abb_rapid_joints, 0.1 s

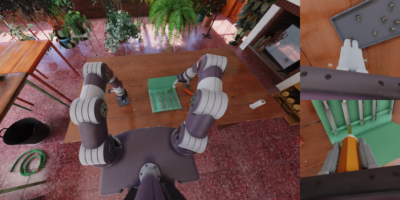R joints 24 35 35 69 34 43 -49, 521 -301 908, 19 33 -92, -2 94 33, 35. L joints -3 45 28 85 0 22 -107, 472 167 814, 0 0 -100, 93 -35 0, 2. Torso joints 726. Base. Camera 10 -9 1585, 49 -6 -87, -12 -99 0
T_ROB_R: MoveAbsJ [24.1,35.2,35.2,68.8,33.8,43.3,-49.1], vmax, fine, tool0;
T_ROB_R: g_MoveTo 35.2;
T_ROB_L: MoveAbsJ [-3.0,44.9,27.7,85.1,-0.5,21.9,-107.3], vmax, fine, tool0;
T_ROB_L: g_MoveTo 1.6;
Set_torso [725.7];
Set_base [0.0,0.0,0.0];

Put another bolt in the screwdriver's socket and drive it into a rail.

T_ROB_R: MoveAbsJ [24.2,35.1,35.2,68.9,33.9,43.3,-49.1], vmax, fine, tool0;
T_ROB_R: g_MoveTo 25.2;
T_ROB_L: MoveAbsJ [-3.8,43.3,28.9,87.0,0.0,20.8,-85.7], vmax, fine, tool0;
T_ROB_L: g_MoveTo 0.0;
Set_base [0.0,0.1,0.0];
